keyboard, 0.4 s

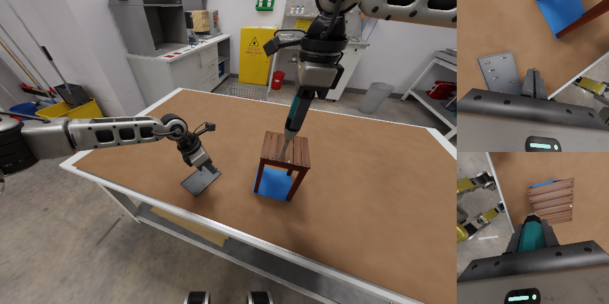R 156 189 306, 0 100 0, 27 0 96, 34. L -55 421 345, 44 90 3, 41 -17 -89, 2. Base. Head 0 44. Camera 530, 0 70 72, 100 0 0

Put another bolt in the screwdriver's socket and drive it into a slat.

R> x33 L> d30 r30 w2 i3 e8 l13 x1
